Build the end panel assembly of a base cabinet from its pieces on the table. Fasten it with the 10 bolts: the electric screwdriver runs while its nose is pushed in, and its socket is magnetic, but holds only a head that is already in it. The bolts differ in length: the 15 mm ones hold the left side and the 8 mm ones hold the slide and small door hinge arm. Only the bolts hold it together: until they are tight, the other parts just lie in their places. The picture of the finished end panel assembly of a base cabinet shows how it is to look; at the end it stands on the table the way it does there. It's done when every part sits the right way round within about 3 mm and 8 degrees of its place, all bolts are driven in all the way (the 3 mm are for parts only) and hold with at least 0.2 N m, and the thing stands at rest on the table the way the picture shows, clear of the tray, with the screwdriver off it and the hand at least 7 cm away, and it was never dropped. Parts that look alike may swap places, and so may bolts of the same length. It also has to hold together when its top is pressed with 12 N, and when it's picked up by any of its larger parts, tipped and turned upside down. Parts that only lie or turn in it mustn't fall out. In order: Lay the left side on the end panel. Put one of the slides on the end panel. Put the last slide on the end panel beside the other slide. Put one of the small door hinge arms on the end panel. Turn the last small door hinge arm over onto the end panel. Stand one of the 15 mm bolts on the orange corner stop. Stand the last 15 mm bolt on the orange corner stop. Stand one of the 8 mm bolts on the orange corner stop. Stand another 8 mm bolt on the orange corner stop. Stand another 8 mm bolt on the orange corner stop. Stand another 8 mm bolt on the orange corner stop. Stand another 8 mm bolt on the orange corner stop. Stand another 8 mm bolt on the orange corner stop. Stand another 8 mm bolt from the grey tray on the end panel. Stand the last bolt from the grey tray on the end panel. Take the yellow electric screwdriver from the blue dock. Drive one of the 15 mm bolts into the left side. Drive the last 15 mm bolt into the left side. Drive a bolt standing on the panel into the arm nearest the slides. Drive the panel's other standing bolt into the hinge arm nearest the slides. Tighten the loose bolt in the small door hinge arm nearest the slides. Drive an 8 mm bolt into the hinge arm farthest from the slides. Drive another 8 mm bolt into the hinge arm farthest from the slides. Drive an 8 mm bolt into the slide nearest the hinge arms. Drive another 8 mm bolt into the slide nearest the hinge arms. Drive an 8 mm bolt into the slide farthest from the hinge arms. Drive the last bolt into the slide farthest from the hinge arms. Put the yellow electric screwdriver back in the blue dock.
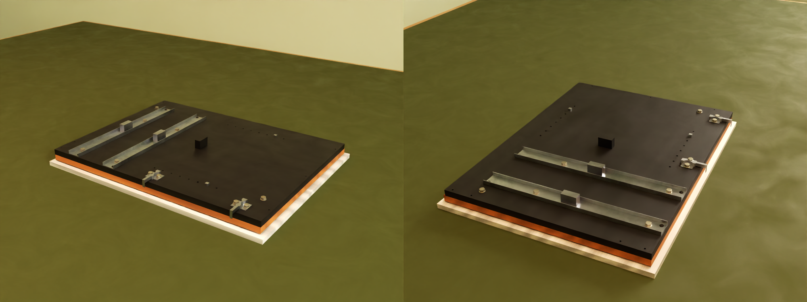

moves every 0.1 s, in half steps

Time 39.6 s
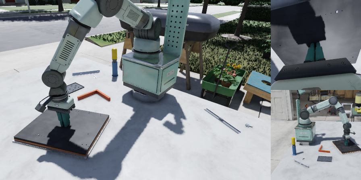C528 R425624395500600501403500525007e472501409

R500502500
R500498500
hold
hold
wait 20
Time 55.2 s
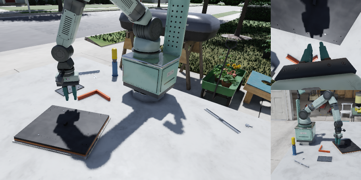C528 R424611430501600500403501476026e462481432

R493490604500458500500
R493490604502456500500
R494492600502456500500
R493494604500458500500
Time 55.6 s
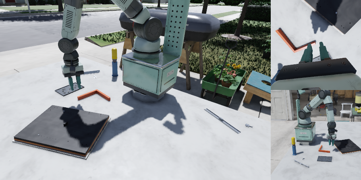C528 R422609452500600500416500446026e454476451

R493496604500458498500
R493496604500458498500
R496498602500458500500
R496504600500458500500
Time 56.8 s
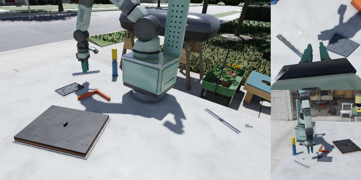C528 R419613519501600499497499400026e450478509

R493514610502458500500
R493514606502458500500
R496514596500460500500
R496518580500466500500
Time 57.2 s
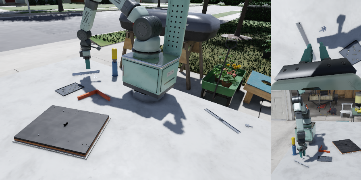C528 R418615538501600500524499403026e454485527

R497524562500476500500
R496528538500484500500
R497526520
R498522508502498502500
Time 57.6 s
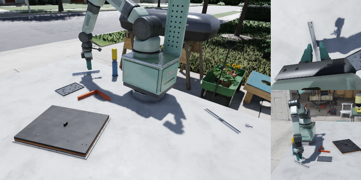C528 R418621548501600499537499407026e455491534

R500516502
R500508498500500500500
R500502500
hold
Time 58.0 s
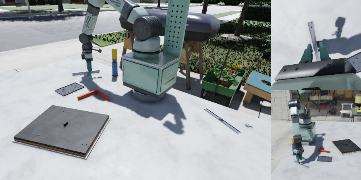C528 R418623548501600500537500407026e454493535

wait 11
R500500500500500500503
R500504502
R500508504500500500496
R502514506
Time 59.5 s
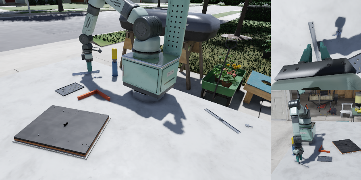C528 R418624549501600500537500407023e454493535

R502518506500500500491
R500520502
R500518500500500500496
R502514496
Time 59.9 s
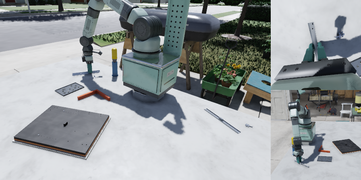C528 R418628549501600500537499407016e453497536

R502508492500500500496
R502502490
R504500490
R504500490
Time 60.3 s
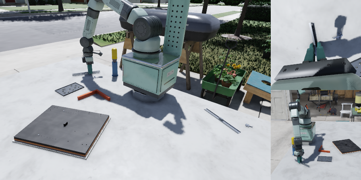C528 R419629547501600500537499407012e452497535

R502500492
R502500494
R502500494500500500503
R502500494
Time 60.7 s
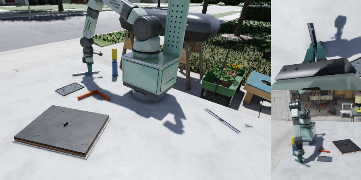C528 R419629546501600500537499407012e451496534

R502500496500500500507
R502500496
R500500496
R500500496
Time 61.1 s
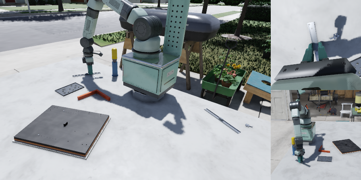C528 R420629545501600500537499407019e451496534

hold
hold
R500500500500500500505
hold
hold
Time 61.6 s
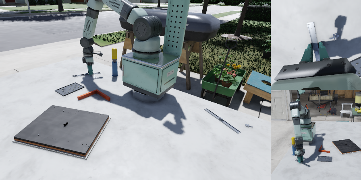C528 R420629545501600500537500407024e451496534

R500500500500500500497
hold
hold
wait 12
R496500498
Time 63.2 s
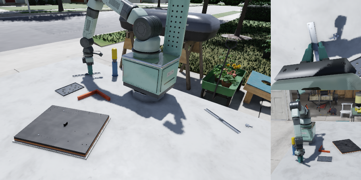C528 R420629545501600500537500407021e451496534

R492500496
R486500495
R480500495
R478500493
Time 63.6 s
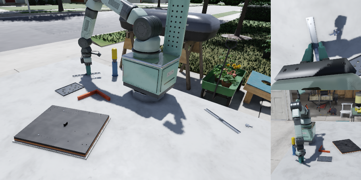C528 R416629543501600500537500407021e450497533

R480500493
R484500495
R490500498500502500479
hold
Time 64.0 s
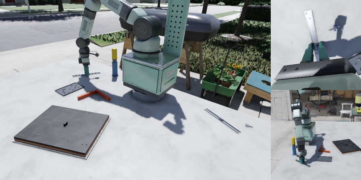C528 R413629543501600500536499407015e448498532

hold
hold
R500500500
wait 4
Re492498490
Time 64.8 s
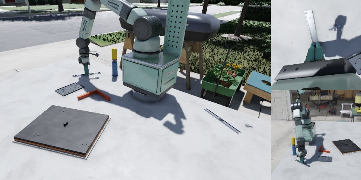C528 R413629543501600500536499407007e448498531

hold
hold
R500496502
R500490502
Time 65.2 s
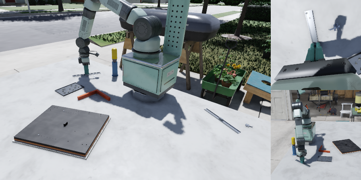C528 R413628543501600500536499407007e448497530

R500478500
R502464496500498500500
R504456490
R507452476500496500500
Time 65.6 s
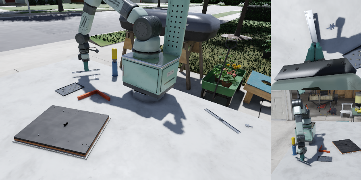C528 R414621541501600500537500407007e450492529

R514456457500492500500
R519470439500488500500
R521482425500484500500
R522490415500484500500
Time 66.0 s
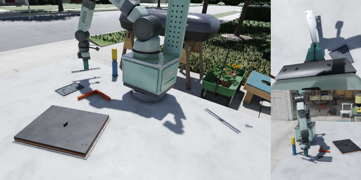C528 R418615527500600500546500411007e452483521

R524490405498484500500
R524486401498482498500
R521482397500482498500
R513486396500482500500
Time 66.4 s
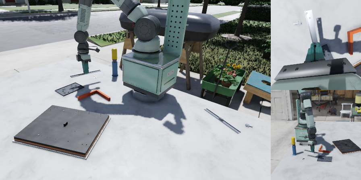C528 R422611505501600500557500418007e450477506

R505490396500484500500
R496492398500484500500
R494492398500484500500
R500494398498484500500
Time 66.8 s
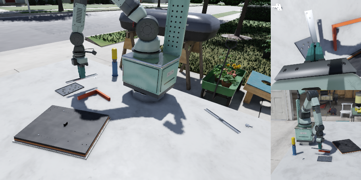C528 R422610483500600500567500426007e448474489

R506494398498482500500
R510496402500482500500
R512496404500484500500
R518498403500484500500
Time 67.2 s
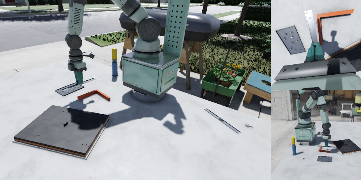C528 R424609462500600500576500435007e449473474

R524498403500482500500
R532500403498482500500
R536504403498482500500
R542506404500484500500
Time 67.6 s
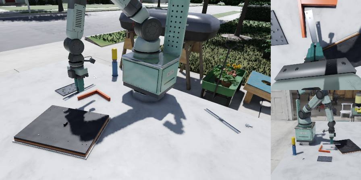C528 R431609441500600500584500446007e453473459

R548506406500484500500
R556506412500482500500
R560508413500482500500
R558512416500482500500
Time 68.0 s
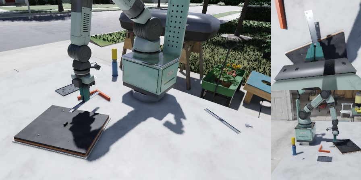C528 R443611422500600501590500457007e460475443

R554516412498482500500
R546514410498482500500
R540514410500484498500
R528514417500484500500
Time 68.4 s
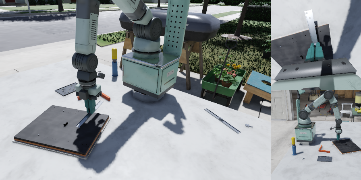C528 R453614403501600501595500469007e467479429

R519516425500486500500
R513520442498490500500
R510524462498494500500
R505522478
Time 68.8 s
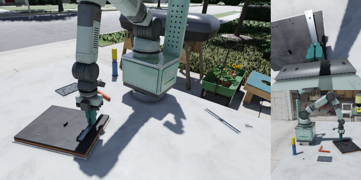C528 R456619392500600500597500475007e469485422

R500518490500498500500
R498514496
R500508500
hold
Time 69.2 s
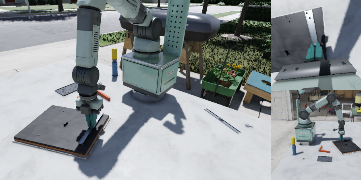C528 R455622391500600500597500476007e469488420

hold
hold
R500500500
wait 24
R500502502
R500504504
R500506504
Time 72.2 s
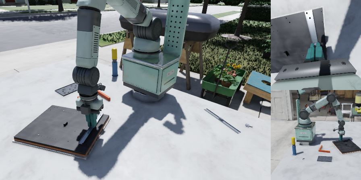C528 R455622392500600500597500476007e469488420

R500504502502502500500
R500502500
R500502500500500500500
R500504500
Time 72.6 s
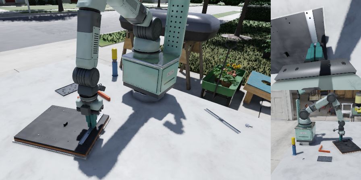C528 R455623392500600501597500475007e469489419

R500504500
R500500500
hold
hold
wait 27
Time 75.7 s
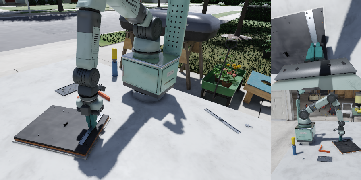C528 R455623392500600501597500475007e469489419

R500500500500500500514
hold
hold
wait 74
R500498500
